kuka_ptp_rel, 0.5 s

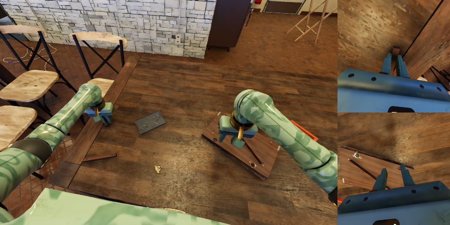R joints 42 33 -50 110 101 -135 106, 413 -173 894, 0 0 -100, 0 100 0, 36. L joints 33 34 -23 67 72 -104 51, 489 404 775, 0 0 -100, -24 97 0, 14. Torso joints 367. Base. Camera 129 12 1396, 60 10 -79, 16 -99 0

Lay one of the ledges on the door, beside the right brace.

R: PTP_REL {A1 1.53, A2 -4.35, A3 7.82, A4 -3.56, A5 14.02, A6 4.86, A7 -13.94}
L: PTP_REL {A1 -0.93, A2 1.94, A3 0.51, A4 8.05, A5 5.60, A6 -6.18, A7 0.28}
L: GRIP(0.0)
